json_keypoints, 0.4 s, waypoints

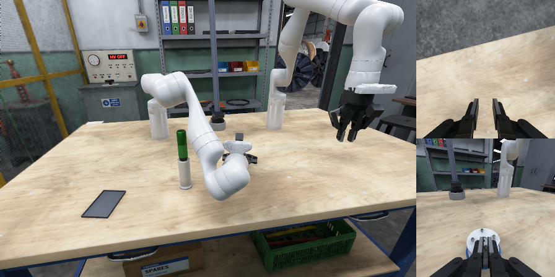R 433 7 47, -87 40 -30, 41 91 3, 6. L 579 300 171, 0 0 -100, -24 -97 0, 24. Camera 1072 -216 415, -91 13 -40, 16 99 -2
{"right": {"points": [537.3, -41.4, 82.4, 428.0, -4.8, 46.6, 438.8, 18.8, 47.2]}, "left": {"points": [579.3, 299.6, 291.1, 574.2, 278.6, 171.0, 584.7, 321.4, 171.2]}}

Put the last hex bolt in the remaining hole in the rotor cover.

{"right": {"points": [536.8, -41.2, 82.6, 424.4, -11.5, 46.1, 441.5, 25.9, 47.2]}, "left": {"points": [580.8, 300.8, 291.3, 574.0, 279.0, 171.5, 584.3, 321.8, 171.2]}}
